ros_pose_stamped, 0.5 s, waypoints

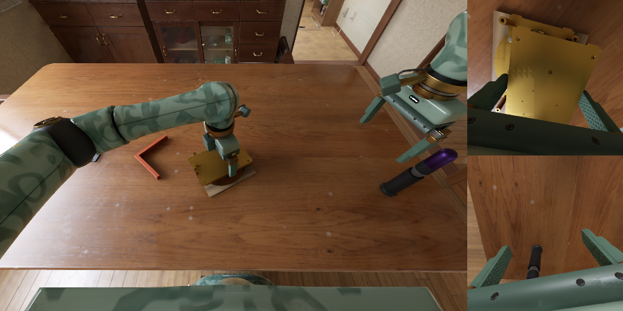R 437 -343 223, 0 0 -100, 97 26 0, 110. L 473 32 83, 0 0 -100, -87 -49 0, 107. Base. Head 0 55. Camera 166 0 535, 57 0 -82, 0 -100 0
right_pose: {position: {x: 0.4368, y: -0.3427, z: 0.2233}, orientation: {x: -0.610, y: -0.793, z: 0.000, w: 0.002}}
right_gripper: {position: 0.1100}
left_pose: {position: {x: 0.4734, y: 0.0316, z: 0.0833}, orientation: {x: 0.864, y: -0.503, z: 0.000, w: 0.000}}
left_gripper: {position: 0.1071}
base: {forward: 0.0000, left: 0.0000, turn_left: 0.000}
head: {pan: -0.001, tilt: 0.960}

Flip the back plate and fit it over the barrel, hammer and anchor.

right_pose: {position: {x: 0.4365, y: -0.3427, z: 0.2235}, orientation: {x: -0.610, y: -0.793, z: 0.000, w: 0.002}}
left_pose: {position: {x: 0.4845, y: 0.0314, z: 0.0846}, orientation: {x: 0.864, y: -0.503, z: 0.001, w: 0.000}}
left_gripper: {position: 0.0969}
base: {forward: 0.0002, left: -0.0003, turn_left: 0.000}
